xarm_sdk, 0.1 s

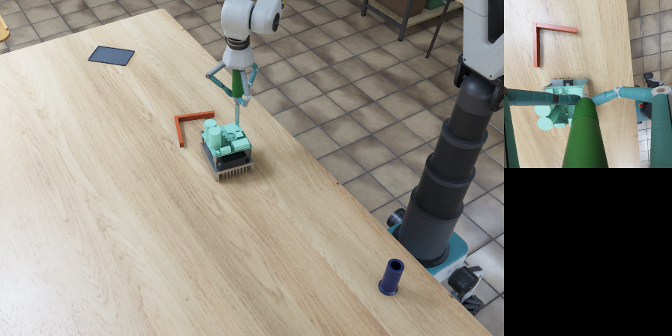R 470 -437 165, -2 -3 -100, -74 67 0, 21, tips 0 -19 165, 13 6 164, -16 7 166. Base. Camera 1096 591 1141, -38 -58 -72, -84 54 1
arm.set_servo_cartesian([470.4, -437.2, 165.5, -179.7, -1.8, -132.2])
arm.set_gripper_position(102)
arm.move_thumb(0.0, -19.0, 165.0)
arm.move_index(12.9, 5.5, 164.5)
arm.move_middle(-16.3, 6.7, 165.7)
base.move(0.0, 0.0, 0.0)

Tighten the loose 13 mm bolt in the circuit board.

arm.set_servo_cartesian([470.6, -436.9, 164.2, -179.8, -1.8, -132.2])
arm.set_gripper_position(31)
arm.move_thumb(0.0, -1.8, 155.8)
arm.move_index(-3.3, -7.1, 149.6)
arm.move_middle(2.0, -6.8, 152.7)
base.move(0.1, -0.2, 0.0)
